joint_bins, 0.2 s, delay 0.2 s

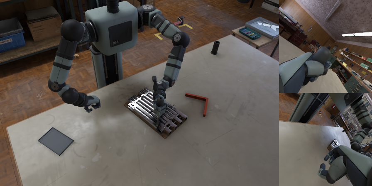R joints 130 14 -39 107 -63 -40 -111, 376 -307 88, 7 2 -100, -26 97 0, 5, tips 15 27 90, 15 52 92, 5 36 62, -8 34 55. L joints 90 6 39 80 -52 39 4, 606 -113 186, 25 -96 9, -96 -26 -8, 0, tips 31 -55 86, 16 -28 62, 5 -27 61, -7 -24 56. Torso joints 660. Base. Camera 1101 -506 939, -59 38 -71, 54 84 1

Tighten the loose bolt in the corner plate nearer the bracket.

128 128 128 128 128 128 128 15 128 128 128 128 128 128 128 128 128 128 128 128 126 130 129 118 134 120 139 0 128 128 128 128 128 128 128 128 128 128 128 128 128 128 128 128
